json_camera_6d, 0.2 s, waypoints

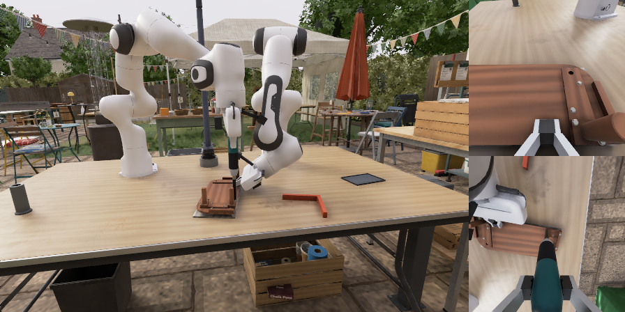R -5 -42 761, 4 97 25, 8 25 -96, 31. L 10 107 973, -83 51 22, 10 -25 96, 0. Camera 380, -3 -97 -25
{"right": {"position": [-0.005, -0.042, 0.761], "rotation": [0.996, -0.062, 0.070, 0.084, 0.249, -0.965], "gripper": 0.031}, "left": {"position": [0.010, 0.107, 0.973], "rotation": [-0.546, -0.824, -0.152, 0.102, -0.245, 0.964], "gripper": 0.000}}

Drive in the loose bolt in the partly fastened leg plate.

{"right": {"position": [-0.005, -0.041, 0.761], "rotation": [0.996, -0.060, 0.071, 0.083, 0.246, -0.966], "gripper": 0.022}, "left": {"position": [0.010, 0.112, 0.976], "rotation": [-0.552, -0.820, -0.155, 0.101, -0.250, 0.963], "gripper": 0.000}}
